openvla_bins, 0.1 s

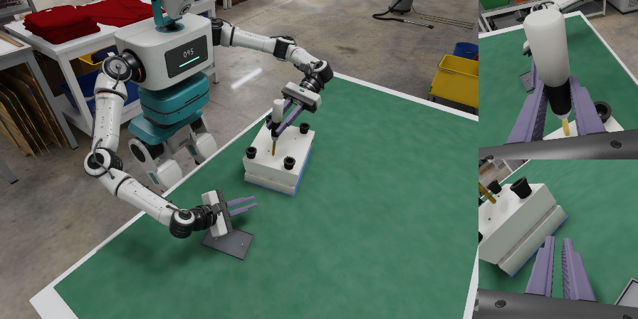R 39 139 956, 74 -13 66, 28 95 -13, 11. L 117 -103 965, -65 75 -13, -69 -49 53, 29. Base. Camera 840, 0 -73 -68

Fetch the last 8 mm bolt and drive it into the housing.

122 132 127 134 116 150 22 132 116 141 128 133 132 0 128 128 128
